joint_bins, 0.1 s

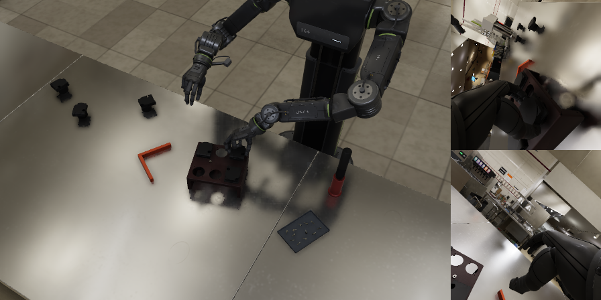R joints 10 38 -2 124 28 -60 18, 547 -272 285, 49 7 -87, 86 12 50, 56, tips 12 5 104, 20 74 105, 5 74 106, -9 34 55, -18 33 50. L joints 71 10 -104 81 38 -35 19, 535 -107 101, 37 7 -93, -29 96 -4, 45, tips 13 -11 104, 19 -68 105, 5 -68 104, -8 -36 47, -18 -35 43. Torso joints 778. Base. Camera 1447 371 1326, -56 -32 -76, -50 87 0

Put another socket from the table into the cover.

128 128 128 128 128 128 128 179 128 128 128 128 128 128 128 128 128 128 128 128 128 128 128 127 127 128 126 127 129 128 94 128 128 128 128 128 128 128 128 128 128 128 128 128 128 128 128 128 128 128
